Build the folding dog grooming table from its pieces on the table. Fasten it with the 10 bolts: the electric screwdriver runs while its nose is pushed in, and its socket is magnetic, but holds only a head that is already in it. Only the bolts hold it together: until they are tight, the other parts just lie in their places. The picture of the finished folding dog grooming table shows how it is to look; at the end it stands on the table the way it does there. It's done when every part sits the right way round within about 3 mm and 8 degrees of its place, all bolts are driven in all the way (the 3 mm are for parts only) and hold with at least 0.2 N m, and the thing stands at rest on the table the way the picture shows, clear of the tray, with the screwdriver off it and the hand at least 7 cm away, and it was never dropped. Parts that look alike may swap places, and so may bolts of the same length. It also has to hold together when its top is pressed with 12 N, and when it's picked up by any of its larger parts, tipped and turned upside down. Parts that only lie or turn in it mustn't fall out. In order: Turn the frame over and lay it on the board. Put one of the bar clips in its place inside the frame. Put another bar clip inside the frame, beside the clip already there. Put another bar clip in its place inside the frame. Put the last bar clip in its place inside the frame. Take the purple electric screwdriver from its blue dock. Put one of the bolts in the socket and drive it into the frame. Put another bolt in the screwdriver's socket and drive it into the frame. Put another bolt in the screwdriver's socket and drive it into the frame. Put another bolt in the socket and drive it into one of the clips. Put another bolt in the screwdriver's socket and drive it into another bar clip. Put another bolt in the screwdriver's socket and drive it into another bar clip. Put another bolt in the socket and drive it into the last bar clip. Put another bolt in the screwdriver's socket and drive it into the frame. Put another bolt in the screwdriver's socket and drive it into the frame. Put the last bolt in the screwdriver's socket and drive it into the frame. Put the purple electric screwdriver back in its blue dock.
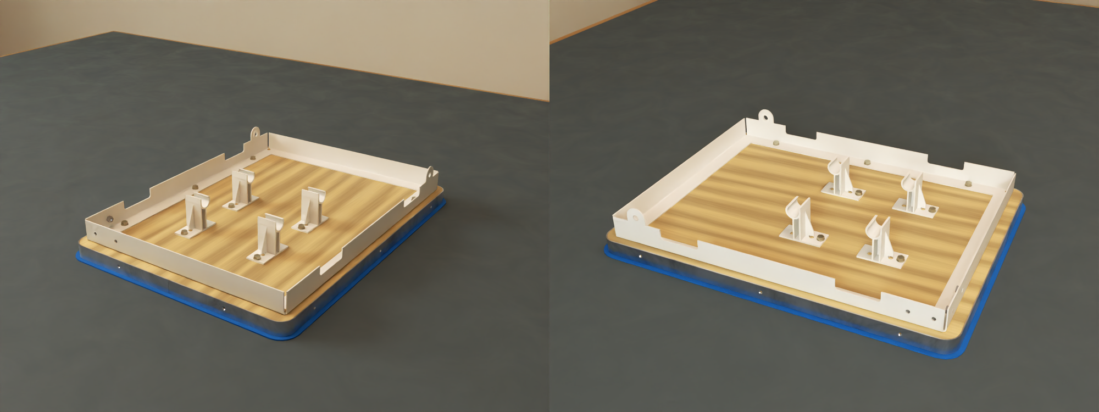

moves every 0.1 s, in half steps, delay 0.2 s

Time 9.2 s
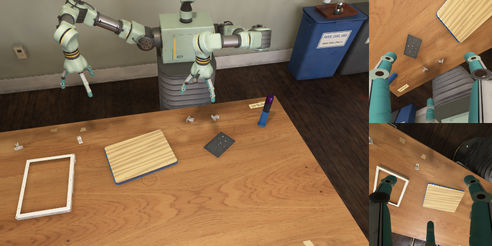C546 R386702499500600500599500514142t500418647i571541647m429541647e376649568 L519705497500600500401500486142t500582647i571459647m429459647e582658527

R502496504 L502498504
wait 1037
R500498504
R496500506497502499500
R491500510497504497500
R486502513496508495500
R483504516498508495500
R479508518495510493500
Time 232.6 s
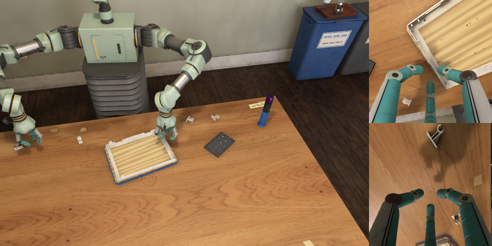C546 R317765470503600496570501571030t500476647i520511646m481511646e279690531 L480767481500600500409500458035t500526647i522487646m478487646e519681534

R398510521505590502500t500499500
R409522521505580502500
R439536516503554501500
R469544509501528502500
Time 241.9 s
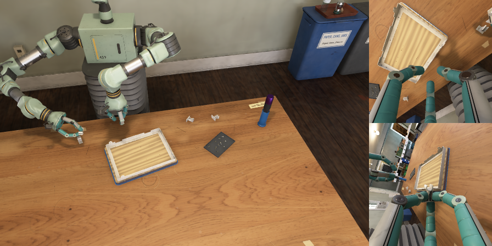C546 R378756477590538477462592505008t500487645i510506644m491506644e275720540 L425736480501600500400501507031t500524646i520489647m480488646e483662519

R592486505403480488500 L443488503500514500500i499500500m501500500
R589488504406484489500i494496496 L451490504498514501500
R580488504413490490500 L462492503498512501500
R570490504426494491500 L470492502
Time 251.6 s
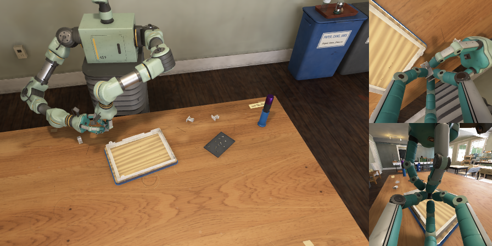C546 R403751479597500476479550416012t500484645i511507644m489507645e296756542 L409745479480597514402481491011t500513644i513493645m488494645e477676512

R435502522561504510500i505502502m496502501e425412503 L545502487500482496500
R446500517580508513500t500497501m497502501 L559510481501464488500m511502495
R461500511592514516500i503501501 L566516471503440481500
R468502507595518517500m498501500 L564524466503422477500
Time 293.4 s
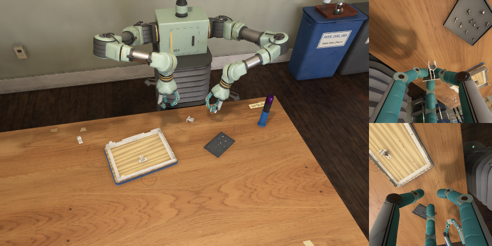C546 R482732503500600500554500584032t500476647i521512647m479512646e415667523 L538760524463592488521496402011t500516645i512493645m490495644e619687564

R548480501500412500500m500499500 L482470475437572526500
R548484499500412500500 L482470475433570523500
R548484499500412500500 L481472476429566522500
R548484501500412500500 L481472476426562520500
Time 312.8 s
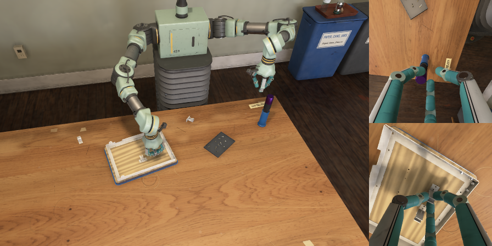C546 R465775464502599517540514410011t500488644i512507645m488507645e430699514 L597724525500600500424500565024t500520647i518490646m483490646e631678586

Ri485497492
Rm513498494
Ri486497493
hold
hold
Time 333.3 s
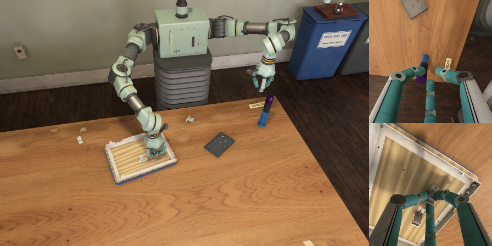C546 R466778464501600509540508409017t500485644i515509645m485508645e427699514 L597724525500600500424500565024t500520647i518490646m483490646e631678586

Rt500496501
Ri502501500
hold
Rt500499500
hold
R499494503
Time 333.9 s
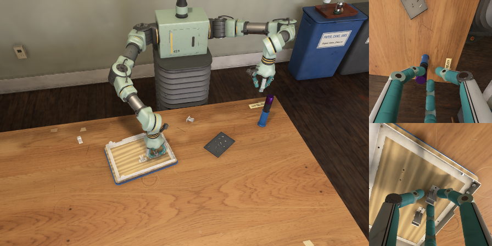C546 R466778464501600509540508409032t500476646i521512646m479512646e426698514 L597724525500600500424500565024t500520647i518490646m483490646e631678586

R499488503
R499476503
R497464503
R497448503
R496436502
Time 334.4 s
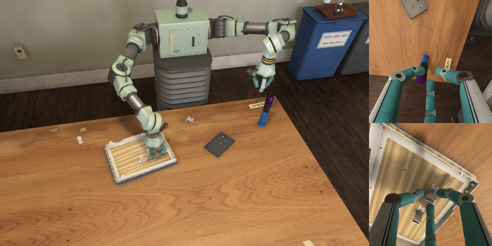C546 R466776464501600509540508409033t500475646i521512646m479512646e426698514 L597724525500600500424500565024t500520647i518490646m483490646e631678586

R498436501
R498446501
R499464503
hold
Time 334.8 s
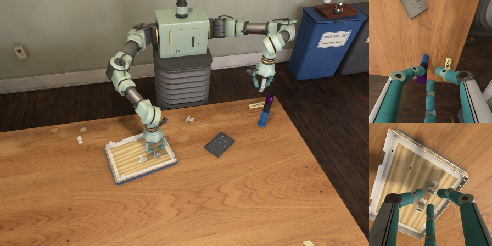C546 R466766464501600508540507409033t500475646i521512646m479512646e425692515 L597724526500600500424500565024t500520647i518490646m483490646e631678586

hold
hold
hold
hold
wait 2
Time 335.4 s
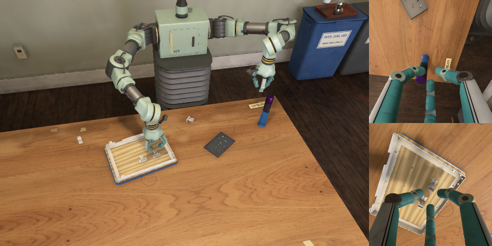C546 R466763464501600509540508409033t500475646i521512646m479512646e425689515 L597724525500600500424500565024t500520647i518490646m483490646e631678586

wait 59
R495498502
R485498506499494498500
R465498511497486499500
R440498518497474499500
R415496526497462497500
R393494534498450496500
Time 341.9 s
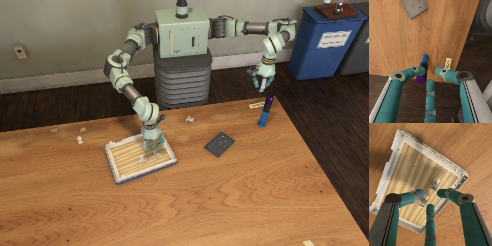C546 R463763464501600508545507411033t500475646i521512646m479512646e423689515 L597724525500600500424500565024t500520647i518490646m483490646e631678586

R377494539498444496500
R372494537497440497500
R369496536497440497500
R370496533497438497500
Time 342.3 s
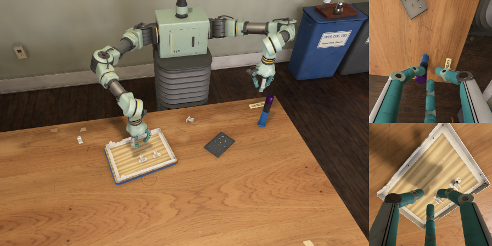C546 R444763469500600507569504428033t500475646i521512646m479512646e407687521 L597724526500600500424500565024t500520647i518490646m483490646e631678586

R370496533497438497500
R370492533497438497500
R371492535497438499500
R370490537497440499500
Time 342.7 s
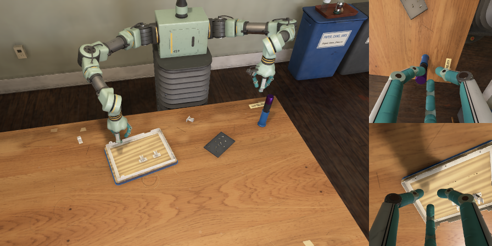C546 R422763474501600504590501457033t500475646i521512646m479512646e390686531 L597724525500600500424500565024t500520647i518490646m483490646e631678586

R370492537497438499500
R368490538497438499500
R367492536498438501500
R367492536496438502500
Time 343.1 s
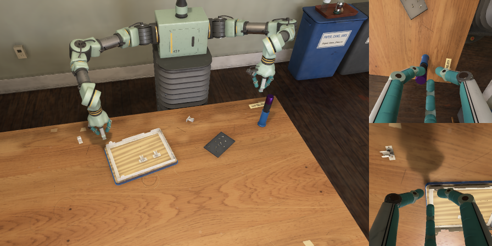C546 R399762480501600503600499493033t500475646i521512646m479512646e378687542 L597724525500600500424500565024t500520647i518490646m483490646e631678586

R372496537496440502500e463522549
R380506535498442501500
R401520528498452501500
R436538517498468501500
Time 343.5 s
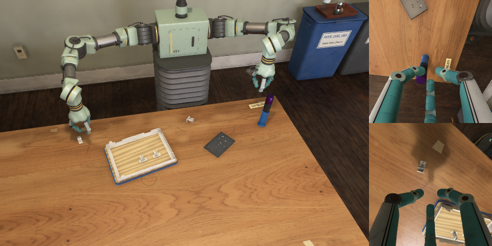C546 R376761485500600501596499529033t500475646i521512646m479512646e369689553 L597724525500600500424500565024t500520647i518490646m483490646e631678586

R469546509498484501500
R491540504
R499526503
hold
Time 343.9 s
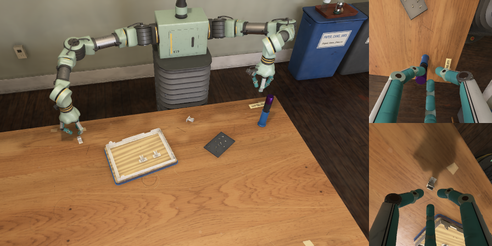C546 R365768488500600500589500546033t500475646i521512646m479512646e366693557 L596724525500600500424500565024t500520647i518490646m483490646e631678585

R503502503
hold
hold
hold
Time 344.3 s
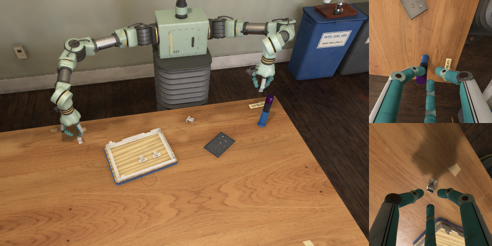C546 R365771488500600500589500546033t500475646i521512646m479512646e366694557 L597724525500600500424500565024t500520647i518490646m483490646e631678585

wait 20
R501502502
R503516501
R503532501
R503548501
R503550501
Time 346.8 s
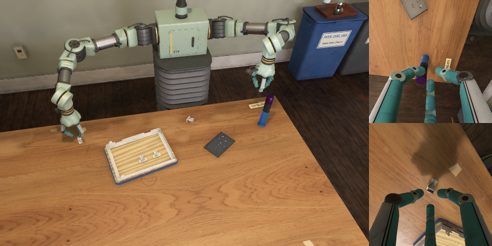C546 R365772488500600500589500546033t500475646i521512646m479512646e366695557 L597724525500600500424500565024t500520647i518490646m483490646e631678585

R503540501
R503522501
R501508502
hold
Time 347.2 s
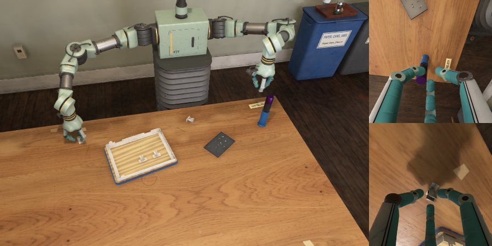C546 R365781488500600500589500546033t500475646i521512646m479512646e367698554 L597724525500600500424500565024t500520647i518490646m483490646e631678585

hold
Rt500505500i496498500m503499500
hold
hold
Rt500502499i497498499m503498499
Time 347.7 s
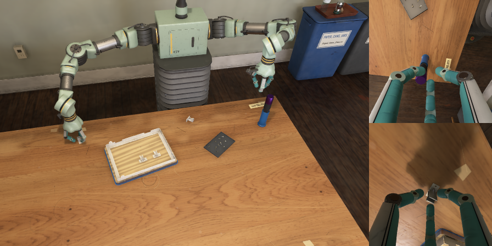C546 R365782487500600500589500546031t500477646i521512646m479512646e368698554 L597724525500600500424500565024t500520647i518490646m483490646e631678585

Rt500506498i493496497m507496497
Rt500509496i489493494m511493495
Rt500509496i489493494m511493495
Rt500506497i491495496m509495496
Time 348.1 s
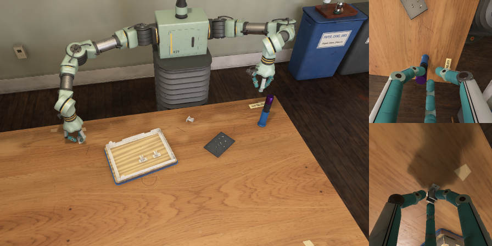C546 R365782488500600500589500546020t500482646i515509645m484509645e368698554 L597724525500600500424500565024t500520647i518490646m483490646e631678585

hold
hold
hold
Rm509497496
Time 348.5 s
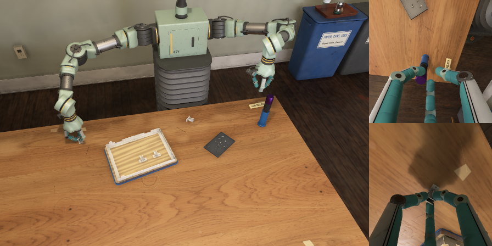C546 R365782488500600500589500546012t500486644i513506644m487506644e368698554 L597724525500600500424500565024t500520647i518490646m483490646e631678585

Rt500505498i491497496
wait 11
R503492503
R503484501
R501466502
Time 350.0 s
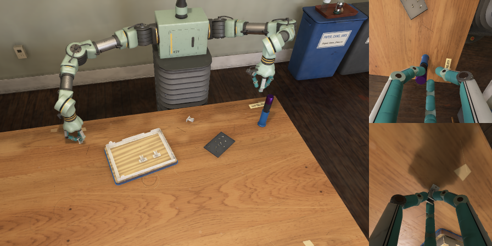C546 R365782488500600500589500546012t500486644i512506644m487507644e368698554 L597724525500600500424500565024t500520647i518490646m483490646e631678585

R501448502
R507428501500504500500i490496495
R519416498500510500500
R547422492503528501500m510497496
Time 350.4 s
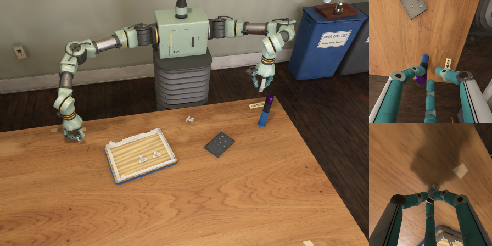C546 R365777487500600500589500546012t500486644i512506644m487507644e367697555 L597724525500600500424500565024t500520647i518490646m483490646e631678585

R579440487504548500500
R608462481509566500500
R622478479509574500500i490497495
R628488479510578502500
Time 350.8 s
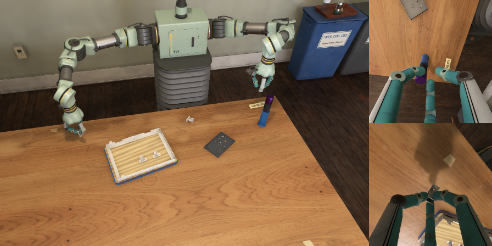C546 R372765486500600501594500533012t500487644i512506644m487507644e367692555 L596724526500600500424500565024t500520647i518490646m483490646e631678585

R629494480508580503500e549488437
R627494481508580503500m510497495
R627496481508580503500
R626496484509580505500
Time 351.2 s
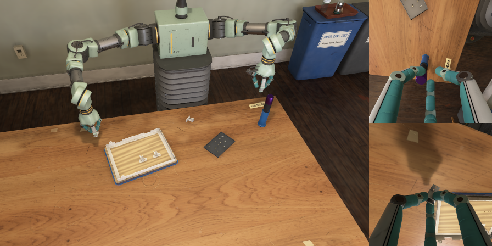C546 R393763483500600506599501488012t500487644i512507644m487507644e374690546 L597724525500600500424500565024t500520647i518490646m483490646e631678585

R626496484510580507500t500504499
R625494482510580507500
R625496480508578509500
R616506480508572508500t500504498
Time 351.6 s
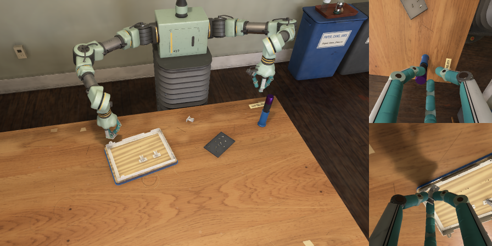C546 R415762480501599511583506444012t500487644i512507644m488507644e384689536 L597724525500600500424500565024t500520647i518490646m483490646e631678586

R603520481508564508500
R573536488504546505500
R543548494502526504500
R517550499
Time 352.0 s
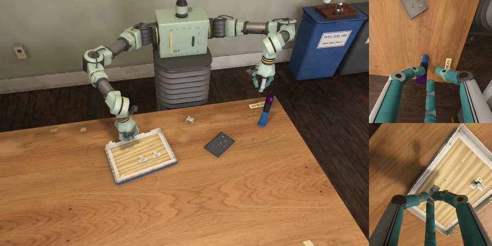C546 R436763476501599516551513415011t500487645i512507644m488507644e397691526 L597724525500600500424500565024t500520647i518490646m483490646e631678586

R503546503500504500500
R501532502
R499520503
R500508500
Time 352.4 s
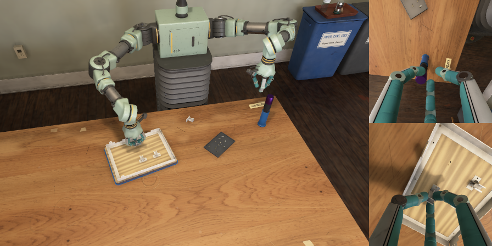C546 R441772475502599517540515410011t500487644i512507644m488507644e402697523 L597724525500600500424500565024t500520647i518490646m483490646e631678586

R499504503m510498495
R498500501
hold
R498498501m510497495
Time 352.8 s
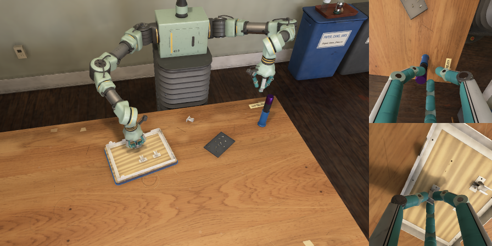C546 R441775475502599517540515409011t500487644i512507644m488507644e402699523 L597724525500600500424500565024t500520647i518490646m483490646e631678586

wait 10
Ri489497495
hold
hold
hold
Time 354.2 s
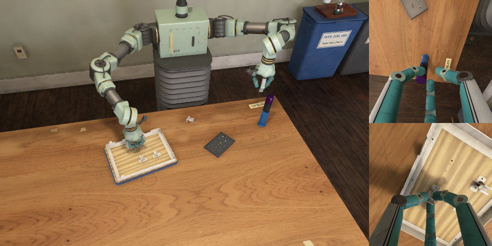C546 R441775475502599517540515409011t500487644i512507644m488507644e402699523 L597724525500600500424500565024t500520647i518490646m483490646e631678586

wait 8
Rt500503499
hold
hold
Rt500503498
hold
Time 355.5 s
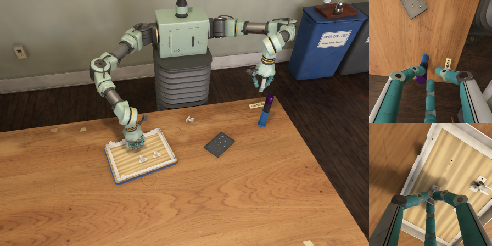C546 R441775475502599517540515409012t500487645i512507644m488507644e402699523 L597724525500600500424500565024t500520647i518490646m483490646e631678586

hold
hold
hold
hold
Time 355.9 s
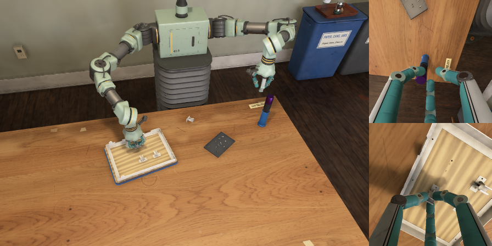C546 R441775475502599517540515409012t500487644i512507644m488507644e402699523 L597724525500600500424500565024t500520647i518490646m483490646e631678586

hold
hold
hold
hold
hold
hold
hold
hold
hold
Ri488497494
Rm511497495
hold
hold
hold
Rt500502499
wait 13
Rm511497494
hold
hold
hold
hold
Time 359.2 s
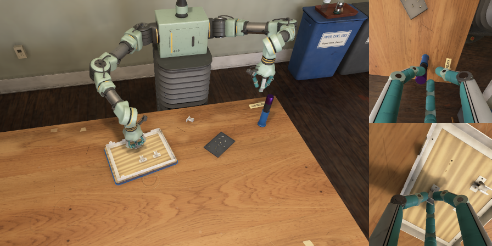C546 R441775475502599517540515409012t500487644i512507644m488507644e402699523 L597724525500600500424500565024t500520647i518490646m483490646e631678586

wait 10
Rm510497495
hold
hold
hold
hold
hold
hold
hold
hold
R499498503
R500500500501498502500
R500504500503498503500
R503510497508498508500
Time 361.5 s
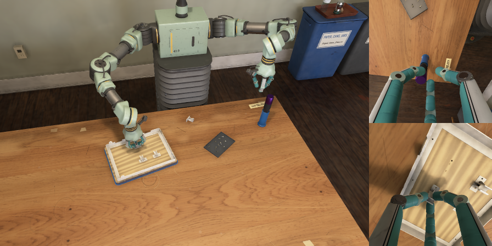C546 R441775475502599517540515409012t500487644i512507644m488507644e402699523 L597724525500600500424500565024t500520647i518490646m483490646e631678586

R503514497510498509500
R503514497
R500510500503498503500i488497493
R499506503
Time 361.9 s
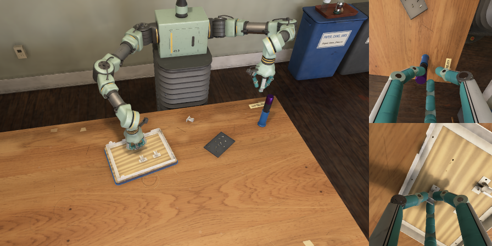C546 R442778474498598521540520411012t500487644i512507644m488507644e407700520 L597724525500600500424500565024t500520647i518490646m483490646e631678586

R497506503t501502500i488497494m511498495
hold
Rt501502499
hold
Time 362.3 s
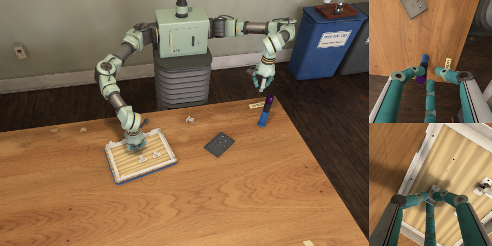C546 R442778474497598522541521411011t500486645i512506643m488506644e409700520 L597724526500600500424500565024t500520647i518490646m483490646e631678586

Rt501503499
hold
Rt501503499i489497495
Rt501503499
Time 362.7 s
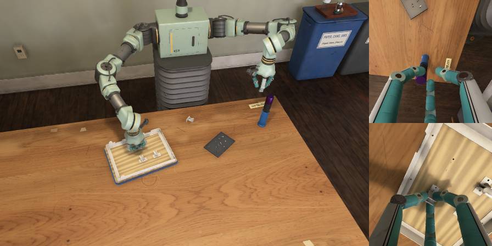C546 R442778474497598522541521411012t500486645i512506643m488506644e409700520 L597724526500600500424500565024t500520647i518490646m483490646e631678586

Rt501503499
Rt501503499
Rt501503499
Rt501503499
Rt501503499
Rt501503499
Rt501503499
Rt501503499
Rt501503499
Rt501503499
Rt501503499
Rt501503499
Rt501503499m511499495
Rt501503499
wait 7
Rt501503498i490496495
Rt501503498
hold
Rt501503499i489497495m510499496
Rt501503499
